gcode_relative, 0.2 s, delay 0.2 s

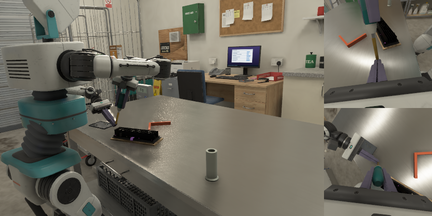R 449 30 158, 0 41 -91, 45 -82 -36, 30. L 451 98 36, -1 -74 -68, -100 1 0, 1. Base. Camera -490 -983 472, 77 59 -25, 59 -80 -6

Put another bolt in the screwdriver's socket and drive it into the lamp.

T1 G91 G1 X-0.7 Y-0.7 Z0.4 A-0.1 B-2.3 C5.0 S0.0
T2 G91 G1 X0.0 Y0.0 Z0.0 A0.0 B0.0 C0.0 S0.3
